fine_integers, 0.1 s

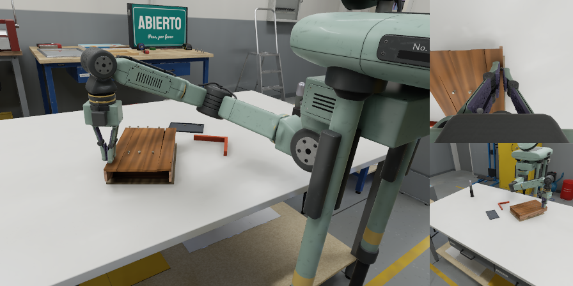R 590 414 89, 1 0 -100, 52 85 0, 5. Base. Camera -174 598 460, 75 -53 -40, -56 -83 5
59015,41428,8865,8439,30167,-29,513,0,0,0

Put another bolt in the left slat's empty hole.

59041,41402,8870,8431,30151,-47,631,0,18,1
